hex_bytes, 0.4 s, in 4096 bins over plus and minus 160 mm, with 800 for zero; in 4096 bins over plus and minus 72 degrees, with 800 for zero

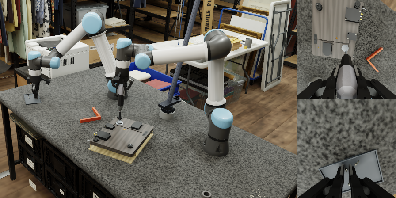R -669 1002 1954, -2 100 0, 7 0 -100, 10. L -84 776 1636, 0 100 -1, -97 0 24, 32. Camera 1032, 4 44 90, 100 -9 0

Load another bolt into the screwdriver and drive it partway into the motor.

800800800800800800E0F800800800800800800BCF
